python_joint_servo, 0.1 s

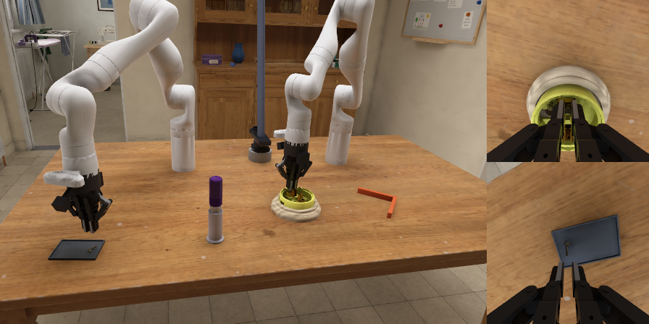R joints -13 48 26 81 -23 57 21, 557 -581 82, 0 0 -100, -40 -92 0, 11. L joints 34 38 -16 101 14 43 110, 395 6 82, 0 -1 -100, -24 97 -1, 8. Camera 1357 -371 578, -90 20 -39, 20 98 4
right.servo_j([-0.219, 0.836, 0.459, 1.412, -0.404, 0.989, 0.362])
right.gripper.move(0.011)
left.servo_j([0.586, 0.664, -0.273, 1.755, 0.249, 0.746, 1.918])
left.gripper.move(0.008)

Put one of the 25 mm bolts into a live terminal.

left.servo_j([0.587, 0.664, -0.272, 1.756, 0.250, 0.748, 1.917])
left.gripper.move(0.000)
